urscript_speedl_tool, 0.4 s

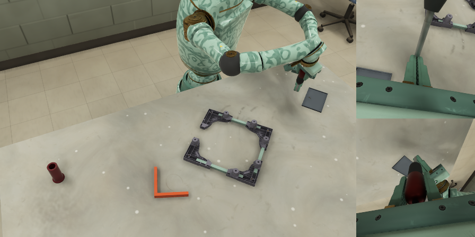R 527 837 986, 21 90 37, -55 -21 81, 32. L 565 986 1056, -39 60 -70, -88 0 48, 2. Base. Camera 1086, 0 75 66, 100 0 0

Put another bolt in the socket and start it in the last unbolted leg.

speedl(in_tool([0.000, 0.000, 0.000, 0.00, 0.00, 0.00]), a=5) # right
rq_move(255) # right
speedl(in_tool([0.000, -0.001, 0.000, 0.01, 0.00, -0.01]), a=5) # left
rq_move(161) # left
set_base([0.000, 0.000, 0.000])
